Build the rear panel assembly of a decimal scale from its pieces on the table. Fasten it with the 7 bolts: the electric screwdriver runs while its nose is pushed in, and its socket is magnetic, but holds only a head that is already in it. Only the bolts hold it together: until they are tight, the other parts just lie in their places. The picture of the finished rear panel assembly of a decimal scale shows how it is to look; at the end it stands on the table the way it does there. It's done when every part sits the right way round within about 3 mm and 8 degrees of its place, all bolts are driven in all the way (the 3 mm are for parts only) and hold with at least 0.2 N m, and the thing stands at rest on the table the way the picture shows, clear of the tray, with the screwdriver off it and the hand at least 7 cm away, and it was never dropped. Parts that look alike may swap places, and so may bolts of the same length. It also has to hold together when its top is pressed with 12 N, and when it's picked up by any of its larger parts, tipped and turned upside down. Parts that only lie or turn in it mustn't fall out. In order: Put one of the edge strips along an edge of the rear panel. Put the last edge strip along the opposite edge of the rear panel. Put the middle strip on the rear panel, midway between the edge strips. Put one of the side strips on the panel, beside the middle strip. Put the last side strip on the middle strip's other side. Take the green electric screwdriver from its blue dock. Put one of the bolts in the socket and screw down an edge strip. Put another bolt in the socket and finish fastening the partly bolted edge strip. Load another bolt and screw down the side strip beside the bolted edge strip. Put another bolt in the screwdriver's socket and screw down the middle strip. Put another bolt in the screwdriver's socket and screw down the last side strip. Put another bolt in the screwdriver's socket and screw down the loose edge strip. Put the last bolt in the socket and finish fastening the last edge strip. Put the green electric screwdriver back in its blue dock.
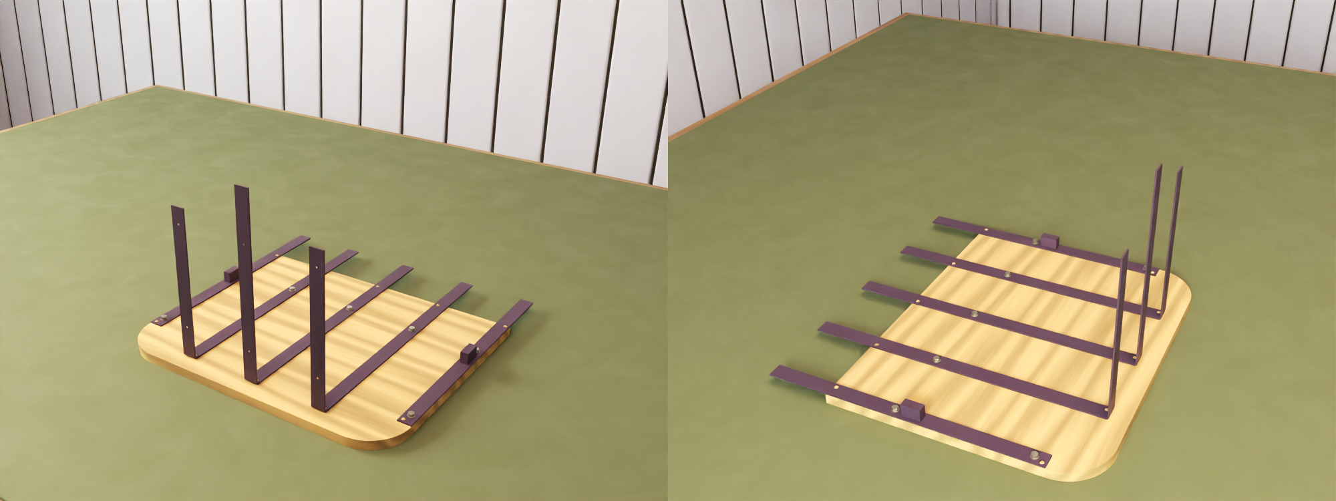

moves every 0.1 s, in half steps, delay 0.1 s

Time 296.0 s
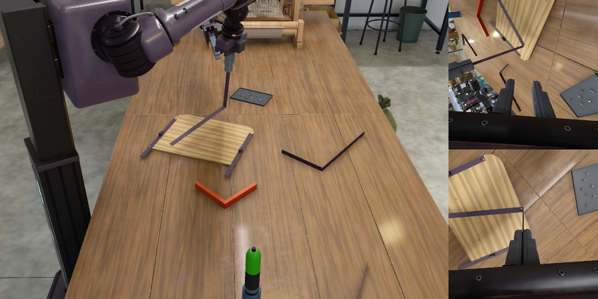C534 R503669611494599508554496584001e506576533 L498672653529566430507571570025e412604664

R464502498485466490500 L499458526515498490500e488478503
R470508501491472493500 L499462522511498491500
R482524498495484495500 L498476518509500495500
R494524497 L500476514509500495500
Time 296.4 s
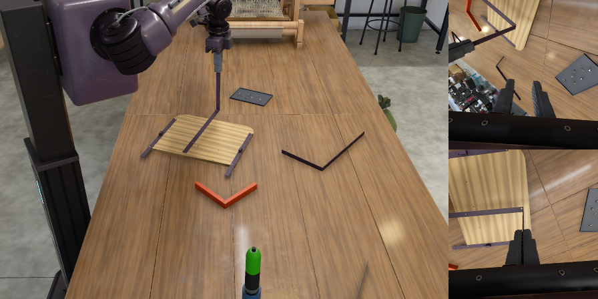C534 R497671612500600499535501594001e499573541 L498664659534570437511564576025e408600665

R500516496 L499486506
L498494498
hold
hold
hold
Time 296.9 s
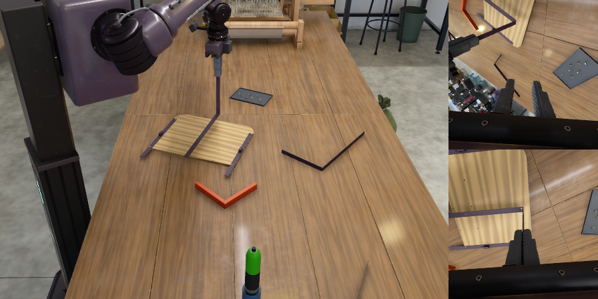C534 R497674612500600499535501594001e499574542 L498662661535571438512562578025e407599665

hold
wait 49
R492510499
R487522505
R487528505 L498498496
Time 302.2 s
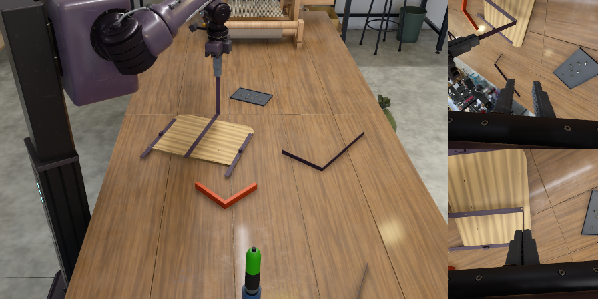C534 R496675612500600499535501594001e499576543 L498662660534571438512562578025e407599665

R490526503
R492522501
R496516498
R498508496
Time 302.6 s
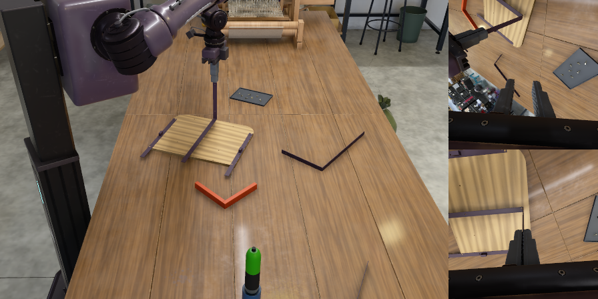C534 R494681614500600499535501594001e498579545 L498662661534571438512562578025e407599665

hold
hold
hold
L498498496
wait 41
R500502496
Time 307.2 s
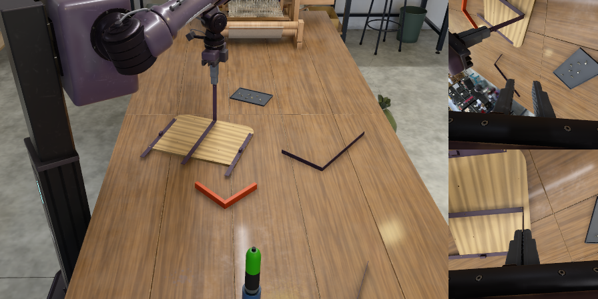C534 R494682614500600499535501594001e498579545 L498662660534571438512562578025e407599665

R501510494
R501512494
hold
R498502496
